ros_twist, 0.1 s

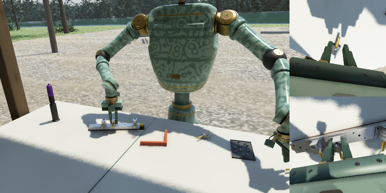R 361 -292 51, 0 0 -100, -40 92 0, 19. L 420 556 50, -12 22 -97, -87 -49 0, 28. Base. Camera 1300 366 618, -84 -41 -35, -42 91 -4

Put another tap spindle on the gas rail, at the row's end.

right_twist: {linear: {x: 0.000, y: 0.000, z: 0.000}, angular: {x: 0.00, y: 0.00, z: 0.00}}
right_gripper: {position: 0.000}
left_twist: {linear: {x: 0.002, y: 0.010, z: -0.014}, angular: {x: 0.00, y: 0.00, z: 0.00}}
left_gripper: {position: 0.028}
cmd_vel: {linear: {x: 0.000, y: 0.000}, angular: {z: 0.00}}
